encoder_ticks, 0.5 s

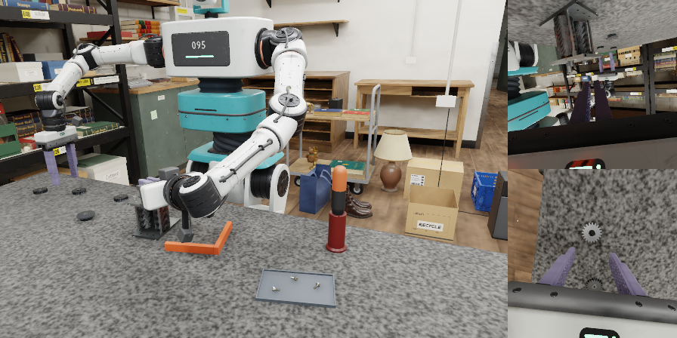R joints 82 86 -108 109 -99 66 -74, 346 -446 55, 0 0 -100, 98 18 0, 70. L joints 59 22 -71 38 144 -96 70, 479 57 156, -41 -89 -18, 91 -42 0, 8. Torso joints 385. Base. Camera 1062 647 451, -84 -44 -32, -45 89 -3
2985,3021,820,3293,916,2802,1205,70,2722,2300,1243,2475,3685,954,2843,8,385,0,0,2048

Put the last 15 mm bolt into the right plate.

2985,3021,820,3293,916,2801,1205,70,2667,2334,1247,2549,3670,996,2834,1,385,0,0,2048
